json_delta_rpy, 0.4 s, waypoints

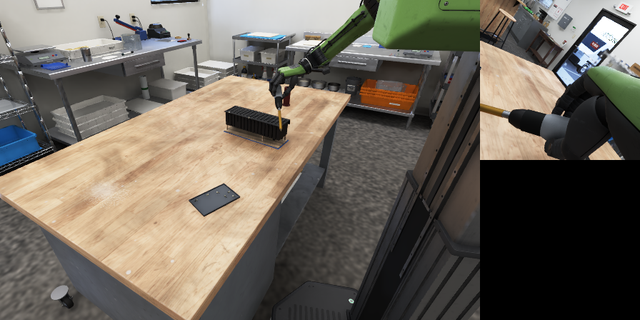R 312 -547 247, 40 14 -91, 80 43 42, 28, tips 15 24 124, 23 68 125, 6 67 125, -10 43 55. Base. Camera 267 522 606, 16 -83 -54, -98 -19 0

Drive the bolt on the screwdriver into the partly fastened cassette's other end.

{"arm": {"position": {"x": 32.8, "y": -5.4, "z": 13.3}, "rotation": {"roll": -21.6, "pitch": -10.8, "yaw": 14.6}, "grip": 0.14, "thumb": {"thumb_x": 2.7, "thumb_y": 19.7, "thumb_z": -5.1}, "index": {"index_x": -0.6, "index_y": -10.4, "index_z": -2.8}, "middle": {"middle_x": -0.2, "middle_y": -7.0, "middle_z": -2.3}, "ring": {"ring_x": 0.0, "ring_y": -0.9, "ring_z": 0.7}}}
